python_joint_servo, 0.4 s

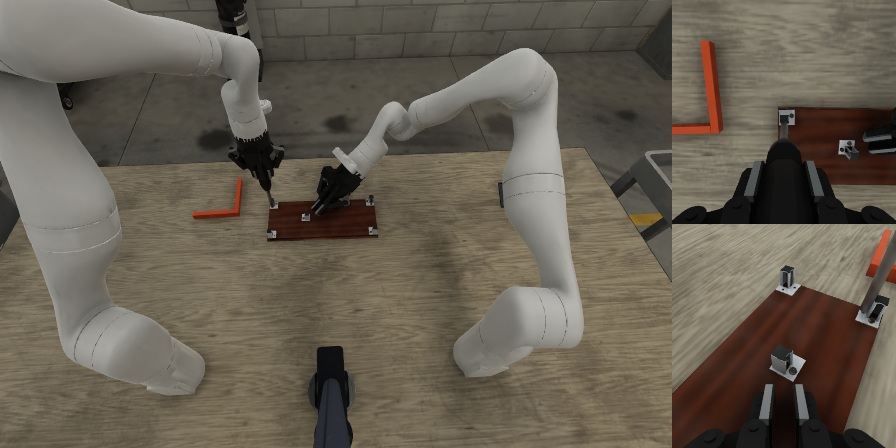R joints -6 69 -37 81 -19 53 119, 479 9 39, -39 68 -61, 87 50 0, 13. L joints 22 28 -1 96 2 54 -24, 497 152 177, 5 0 -100, 0 -100 0, 28. Camera -90 -4 813, 55 -3 -84, -5 -100 0
right.servo_j([-0.112, 1.209, -0.654, 1.417, -0.325, 0.925, 2.083])
right.gripper.move(0.013)
left.servo_j([0.377, 0.485, -0.024, 1.669, 0.033, 0.942, -0.418])
left.gripper.move(0.028)

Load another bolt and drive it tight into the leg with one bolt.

right.servo_j([-0.111, 1.211, -0.652, 1.418, -0.324, 0.921, 2.082])
left.servo_j([0.378, 0.492, -0.024, 1.677, 0.034, 0.931, -0.418])
left.gripper.move(0.000)
